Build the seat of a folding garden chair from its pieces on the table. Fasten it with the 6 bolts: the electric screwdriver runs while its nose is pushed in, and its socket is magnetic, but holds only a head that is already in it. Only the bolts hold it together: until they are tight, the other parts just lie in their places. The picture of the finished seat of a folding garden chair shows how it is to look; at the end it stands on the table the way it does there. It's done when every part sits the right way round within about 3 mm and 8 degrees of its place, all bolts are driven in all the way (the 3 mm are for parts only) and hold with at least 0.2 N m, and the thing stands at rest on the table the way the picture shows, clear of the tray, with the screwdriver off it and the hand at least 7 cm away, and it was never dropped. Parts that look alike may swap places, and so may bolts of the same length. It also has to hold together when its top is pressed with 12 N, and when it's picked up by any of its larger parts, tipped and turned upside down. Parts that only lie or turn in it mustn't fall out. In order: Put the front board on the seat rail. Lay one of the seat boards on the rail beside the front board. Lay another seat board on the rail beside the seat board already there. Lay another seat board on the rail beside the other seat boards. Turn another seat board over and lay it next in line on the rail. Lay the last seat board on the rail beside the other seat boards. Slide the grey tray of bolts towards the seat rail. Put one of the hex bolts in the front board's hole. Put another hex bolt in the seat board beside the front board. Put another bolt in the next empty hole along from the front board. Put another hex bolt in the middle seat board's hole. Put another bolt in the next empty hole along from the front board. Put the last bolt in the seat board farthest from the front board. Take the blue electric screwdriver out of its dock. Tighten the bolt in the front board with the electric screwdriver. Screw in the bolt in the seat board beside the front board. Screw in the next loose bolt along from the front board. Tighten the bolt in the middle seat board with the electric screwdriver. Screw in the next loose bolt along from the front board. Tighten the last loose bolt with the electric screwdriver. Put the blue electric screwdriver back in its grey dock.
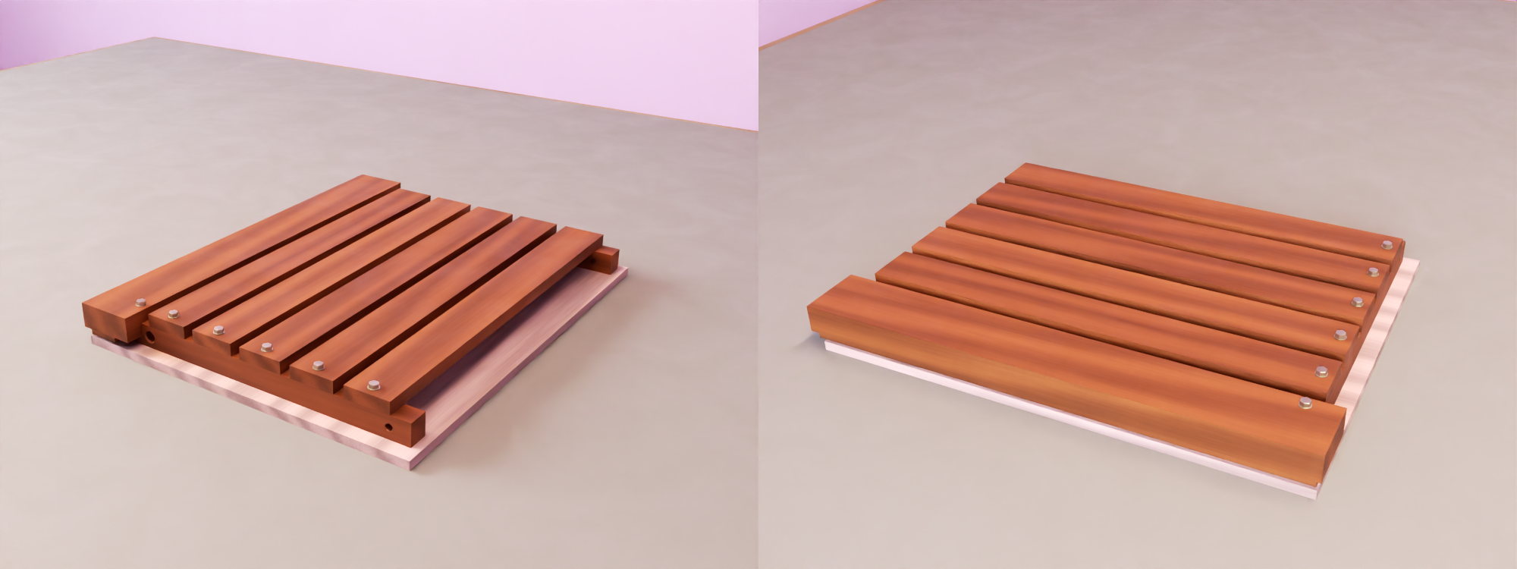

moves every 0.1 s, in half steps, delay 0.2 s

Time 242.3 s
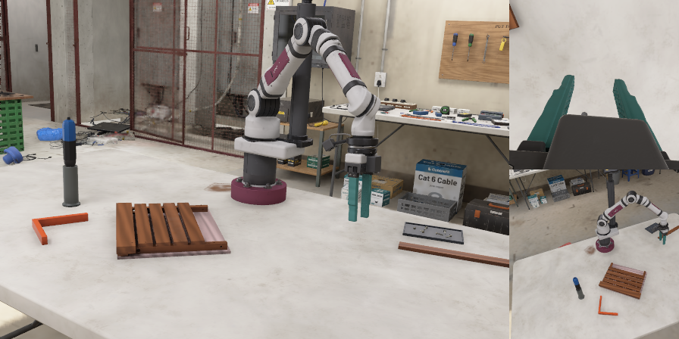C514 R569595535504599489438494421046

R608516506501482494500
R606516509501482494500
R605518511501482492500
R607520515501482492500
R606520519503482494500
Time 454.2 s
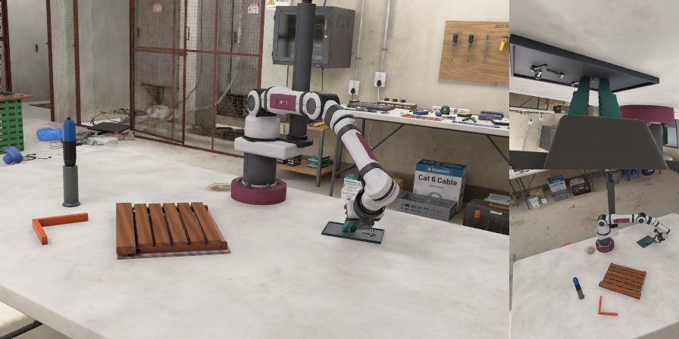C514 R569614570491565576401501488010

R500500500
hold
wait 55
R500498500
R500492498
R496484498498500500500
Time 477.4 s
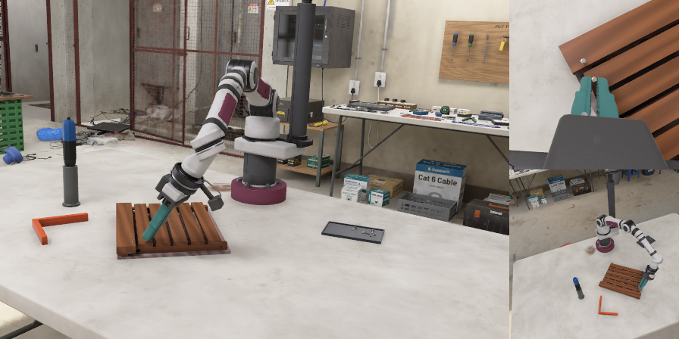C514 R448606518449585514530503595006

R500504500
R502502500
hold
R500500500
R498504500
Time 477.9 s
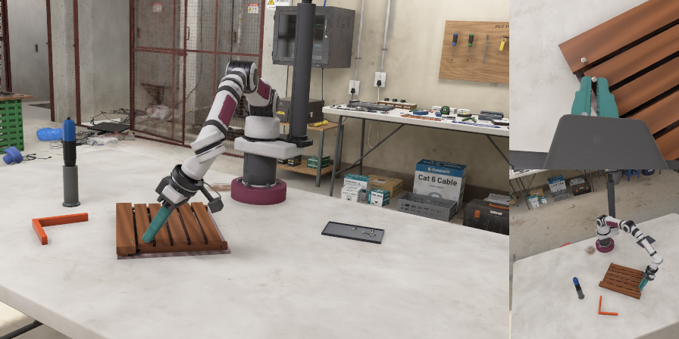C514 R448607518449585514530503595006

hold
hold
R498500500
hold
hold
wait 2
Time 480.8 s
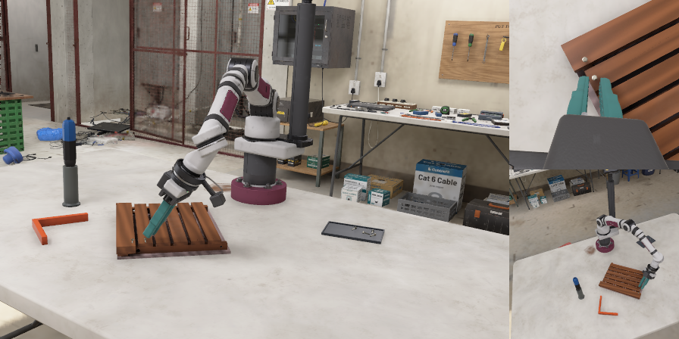C514 R449603517449585514530503595012

hold
hold
hold
hold
hold
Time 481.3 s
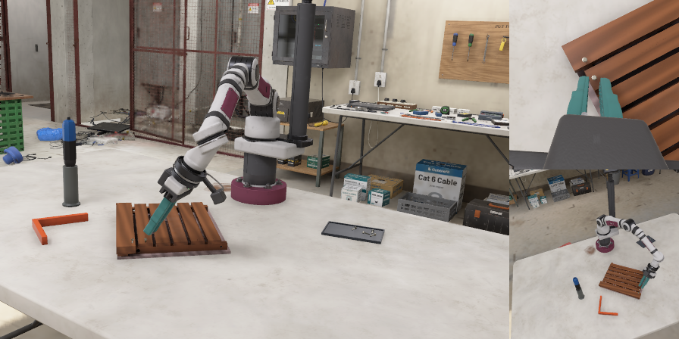C514 R449602517449585514530502595012

hold
hold
hold
hold
hold
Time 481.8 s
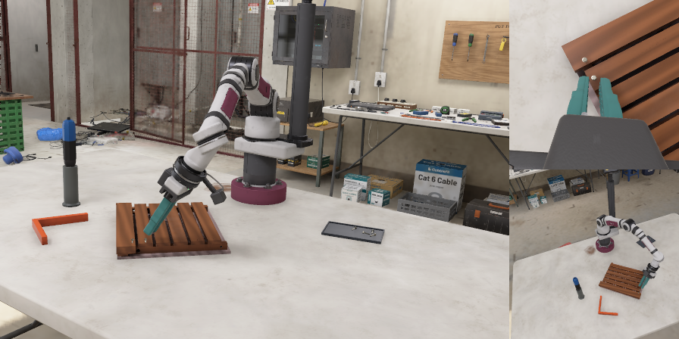C514 R449602517449585514530502595012

hold
hold
hold
hold
hold
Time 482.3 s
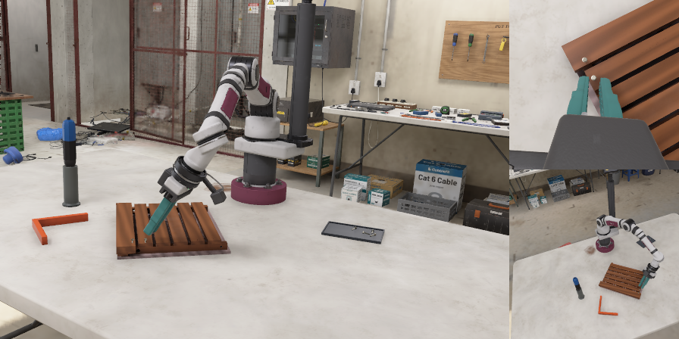C514 R449602517449585514530502595012

hold
hold
hold
hold
hold
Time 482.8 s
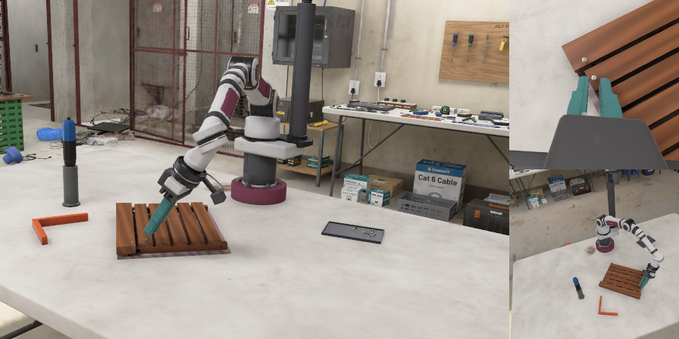C514 R449602517449585514530502595012

hold
hold
hold
hold
hold
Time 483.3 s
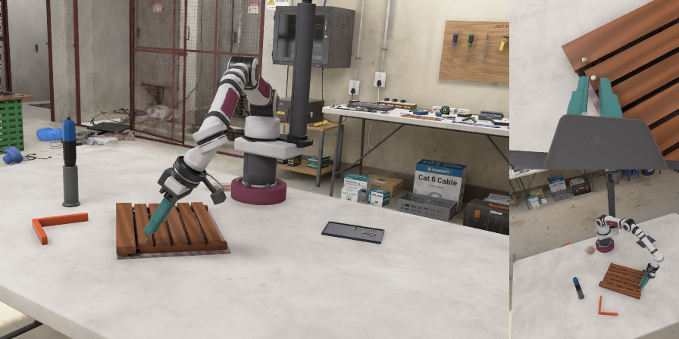C514 R449602517449585514530502595012

hold
hold
hold
hold
hold
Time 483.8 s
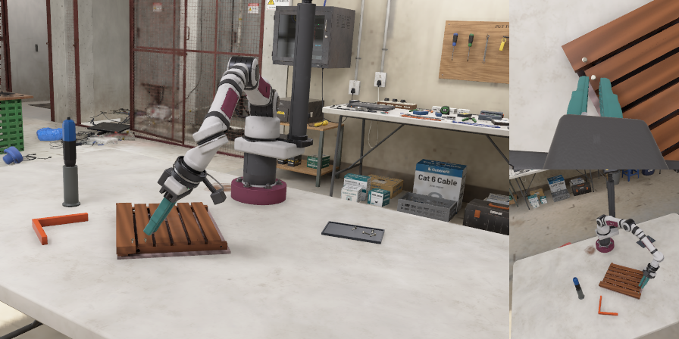C514 R449602517449585514530502595012

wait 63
R500498500
R500492500
R506488501500498498503
R525484509503496490500
R550482520508494483500
R575488530511494475496
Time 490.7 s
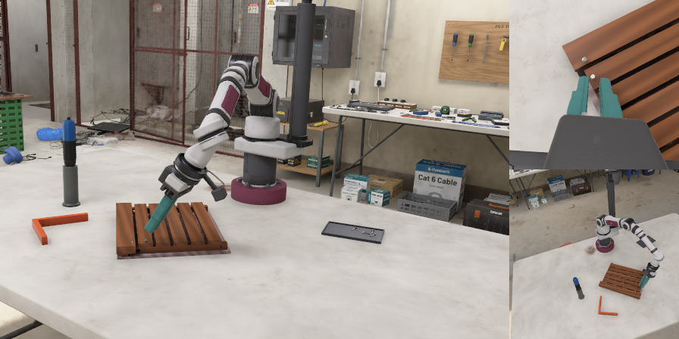C514 R450601518450586514529502596013

R594496538512492469500
R603502543512490465500
R603504545512490465500
R601502547513492463500
R599500547513492463500
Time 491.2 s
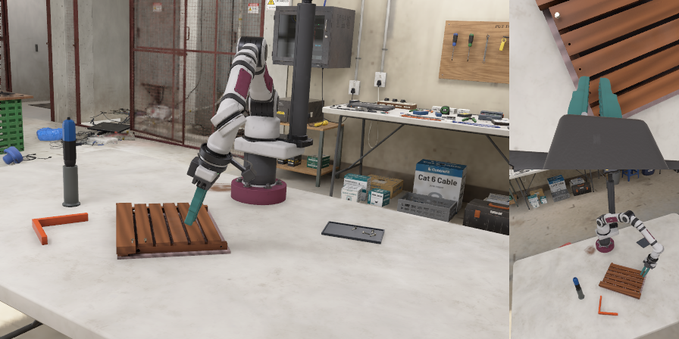C514 R473599527471594519520487597011

R599498547511492463500
R601496547509494463500
R601492547509494463500
R601488549509494461500
R598486553509496461500
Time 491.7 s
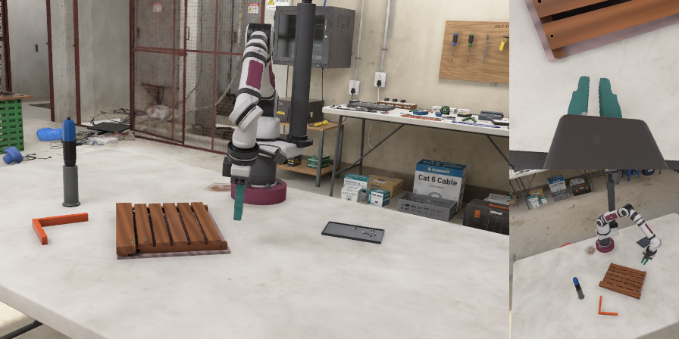C514 R499599539499597526506474596011

R596484552507498461500
R598480551505498460500
R599474549505500460500
R601470549503502458500
R601468547501502458500
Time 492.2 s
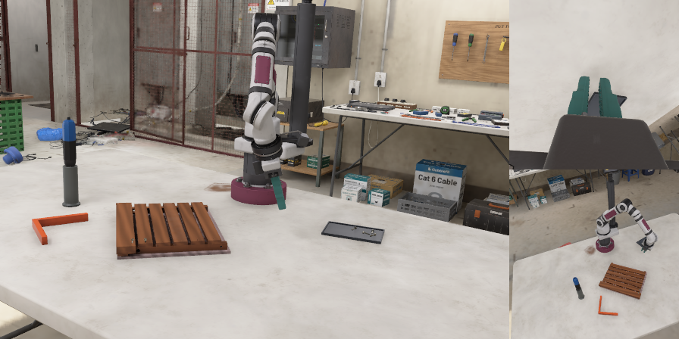C514 R525595553529590532492469595011

R601466543499506458500
R604464537497510457500
R601466529495514459500
R596470520495518461500
R591480513492520465500
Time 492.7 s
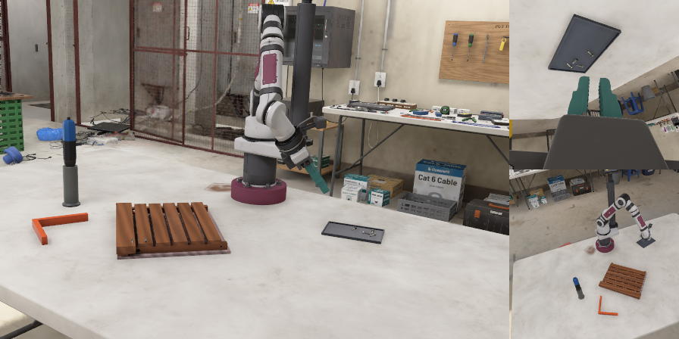C514 R552587565561574528487474596011

R586492507490524470500
R573502499489526478500
R557512495488528484500
R543526493489528493500
R531538492488528499500
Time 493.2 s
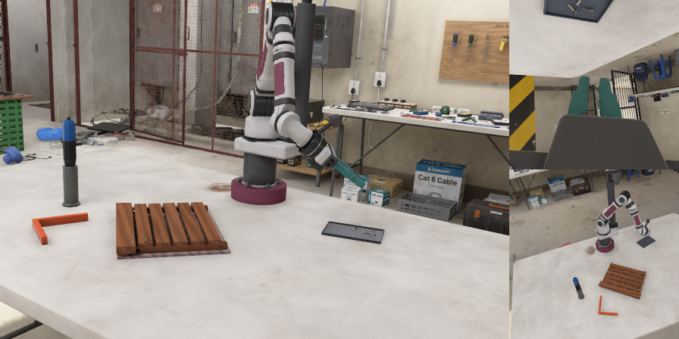C514 R574584567581558508501484599011

R517550492489528505500
R503560492489526511500
R495568495490524515500
R490572499492520515500
R488570500494514513500
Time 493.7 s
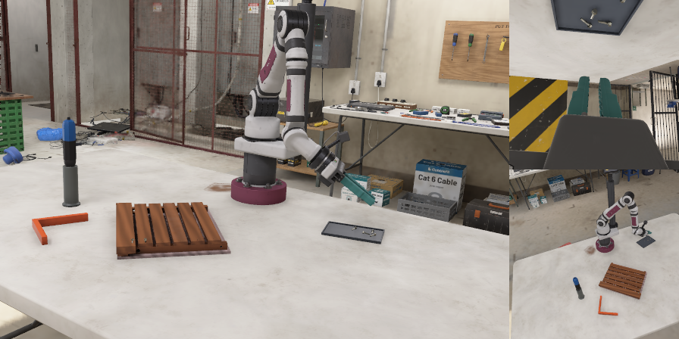C514 R579597566579559483524495597011

R488558502497510510500
R494536503
R498518502
R500508500
hold
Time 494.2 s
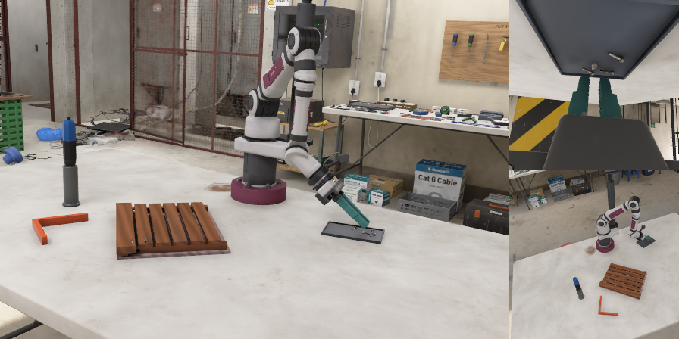C514 R577611566572564474534501594011

hold
hold
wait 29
R500500500500502500500
R498502500500506500500
R498506500500508500500
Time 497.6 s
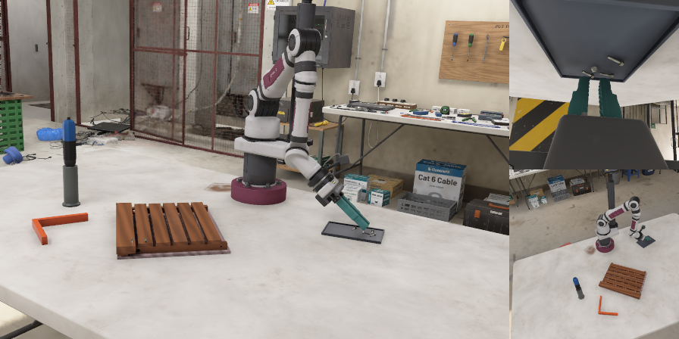C514 R577611566572564474534501594011

R498510500500508500500
R500510500500508500500
R500510500
R500510500
R500506500
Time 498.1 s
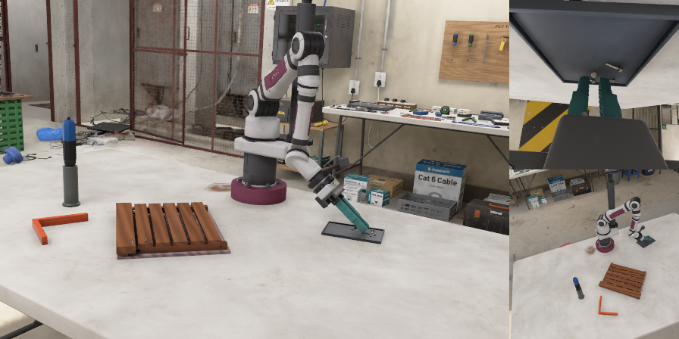C514 R577613566570564469540501592011

R500504500
hold
hold
R500502500500500500489
hold
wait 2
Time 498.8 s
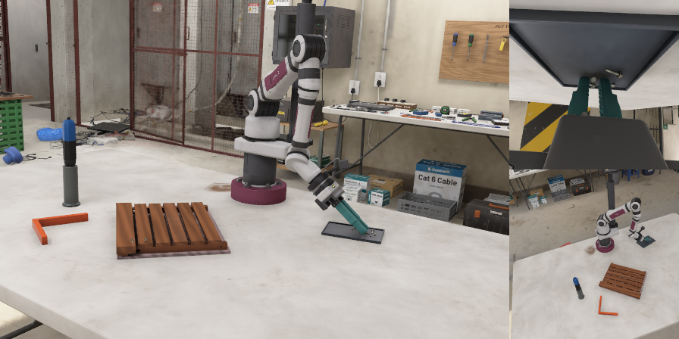C514 R576614566570564469540501592011

hold
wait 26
R500498500
R500490500
R502476502
R505454505502496496500
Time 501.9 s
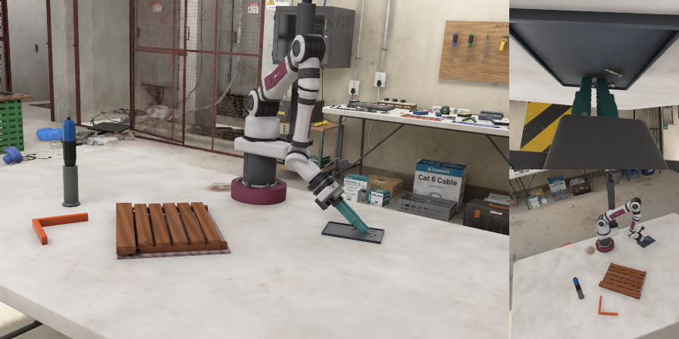C514 R576614566570564469540501592006

R513438510507488491500
R516428516510482485500
R513428522512476483500
R507434525514472486500
R497442528513470490500
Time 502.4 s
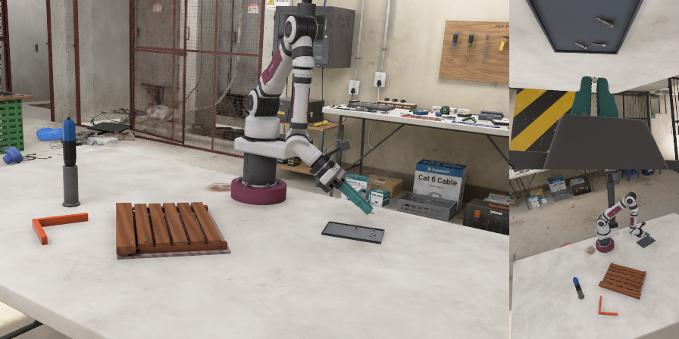C514 R579600569576561479532493595006

R485450526515470494500
R471462523514470500500
R461476523513468506500
R449488522515468512500
R434498516514470520500
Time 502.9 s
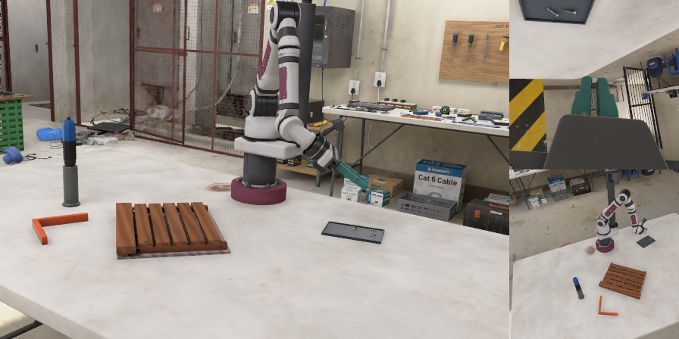C514 R575587575581558507506481598006

R418508508511472528500
R407520500508472533500
R401530489505474539500
R398534477503480543500
R398534465500484544500
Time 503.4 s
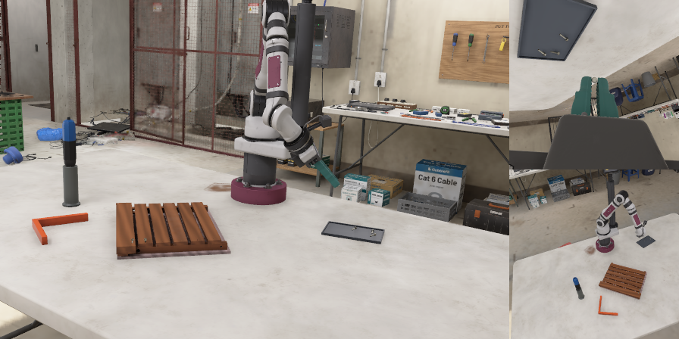C514 R555588577562572531486470595006

R395532455496486544500
R394530448495490544500
R392528446493494543500
R392526444491494541500
R394524444489496539500
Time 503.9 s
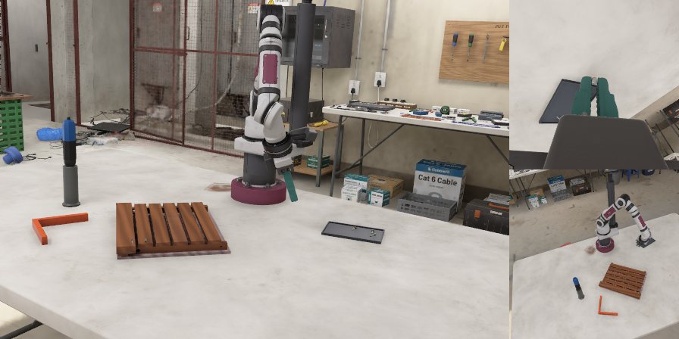C514 R528596566527590536487467593006

R398520443487498539500
R405516438487498539500
R405512436485498536500
R403506435485500536500
R403502437483502536500
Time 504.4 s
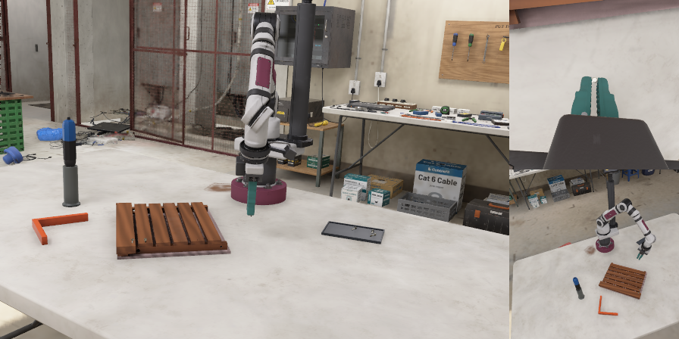C514 R501601550495596527495473596006

R401498439484502534500
R401496437484500534500
R404496433482500534500
R408500434482502534500
R415506439482502530500
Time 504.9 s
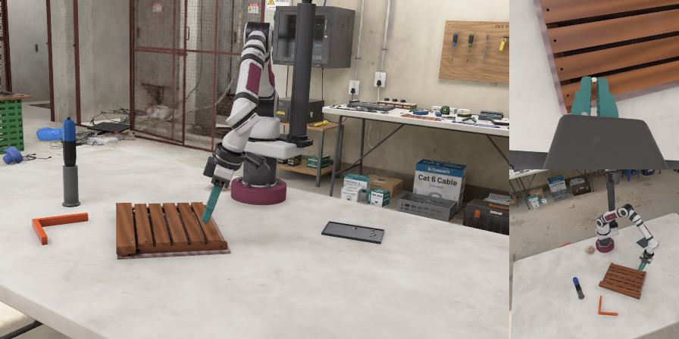C514 R476601533467593514503487599006

R431512453485500524500
R453520470490500517500
R474522483495500511500
R489516493
R498510498
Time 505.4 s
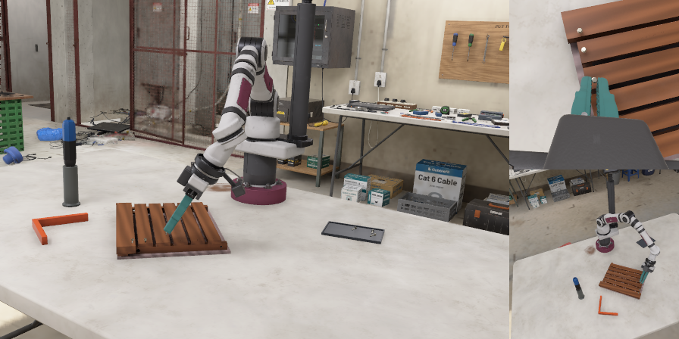C514 R458603521449586504506499600006

hold
hold
hold
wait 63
R498500500502496500500
R498502502504494500500
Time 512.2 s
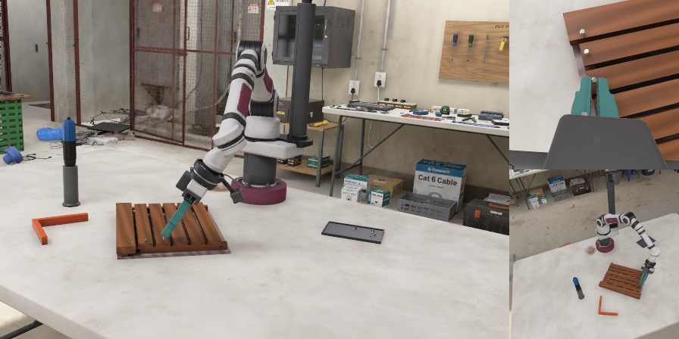C514 R458605520447585503506500600006

R498504502504492499500
R500504502
R500502500502496500500
hold
R500500500500500500500
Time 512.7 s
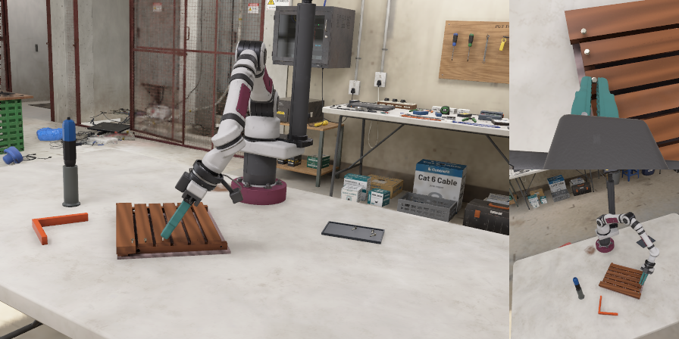C514 R457606520448585502501498600006

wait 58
R502500500
R502502500
R500504500
R500504500
R500502498
R500502498
